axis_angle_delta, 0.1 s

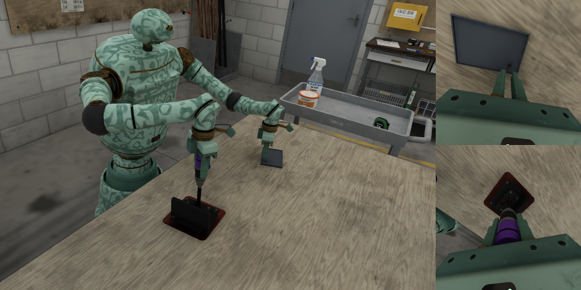R 573 -257 194, 0 0 -100, 86 -51 1, 35. L 603 206 45, 0 0 -100, 36 -93 0, 13. Base. Camera 1030 -970 784, -43 75 -50, 84 53 9

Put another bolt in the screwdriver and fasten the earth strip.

right position: 0.0 0.0 -0.6; rotation: 0.25 0.97 -0.03 0.4; gripper: 2.5
left position: 0.1 0.0 0.0
base: 0.0 0.0 0.0
